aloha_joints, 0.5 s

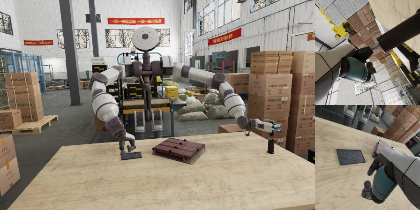R joints 89 25 -120 52 -40 80 52, 705 -198 97, -1 0 -100, -76 65 1, 9, tips 24 37 134, 26 79 136, 9 54 92. L joints 70 62 -108 61 -22 -64 54, 675 885 186, 1 100 1, -100 1 -7, 0, tips 47 -74 129, 30 -48 83, 7 -47 83. Torso joints 567. Base. Camera 1887 -155 630, -97 13 -19, 14 99 -3
[1.223, 1.083, -1.878, 1.072, -0.379, -1.116, 0.941, 0.00, 0.047, -0.074, 0.129, 0.030, -0.048, 0.083, 0.007, -0.047, 0.083, 1.550, 0.436, -2.091, 0.904, -0.702, 1.389, 0.913, 0.07, 0.024, 0.037, 0.134, 0.026, 0.079, 0.136, 0.009, 0.054, 0.092, 0.567, 0.000, 0.000, 0.000]

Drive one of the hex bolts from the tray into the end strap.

[1.329, 1.196, -1.853, 1.239, -0.353, -1.115, 0.804, 0.00, 0.046, -0.078, 0.127, 0.030, -0.057, 0.072, 0.008, -0.052, 0.075, 1.547, 0.434, -2.091, 0.900, -0.701, 1.390, 0.911, 0.07, 0.024, 0.037, 0.134, 0.026, 0.079, 0.135, 0.009, 0.054, 0.092, 0.567, 0.000, 0.000, 0.000]
